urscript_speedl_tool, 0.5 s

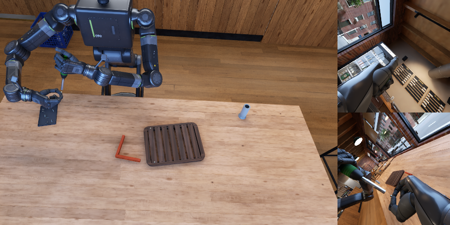R -480 891 779, 80 15 58, 57 7 -82, 0, tips 19 40 106, 19 53 107, 6 45 63, -10 43 56, -22 42 51. L -455 673 835, -75 -31 58, 46 39 80, 0, tips 66 -94 79, 21 -39 74, 5 -36 72, -11 -30 67, -28 -40 74. Base. Camera 1881, 4 79 61, 100 -6 0

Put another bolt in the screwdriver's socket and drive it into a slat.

speedl(in_tool([0.006, 0.004, 0.005, 0.00, 0.00, 0.00]), a=5) # right
rq_move(255) # right
set_thumb([0.000, 0.000, 0.000]) # right
set_index([0.000, 0.000, 0.000]) # right
set_middle([0.000, 0.000, 0.000]) # right
set_ring([0.000, 0.000, 0.000]) # right
set_little([0.000, 0.000, 0.000]) # right
speedl(in_tool([0.000, 0.000, 0.001, 0.00, 0.00, 0.00]), a=5) # left
rq_move(255) # left
set_thumb([0.000, 0.000, 0.000]) # left
set_index([0.000, 0.000, 0.000]) # left
set_middle([0.000, 0.000, 0.000]) # left
set_ring([0.000, 0.000, 0.000]) # left
set_little([0.000, 0.000, 0.000]) # left
set_base([0.000, 0.000, 0.000])
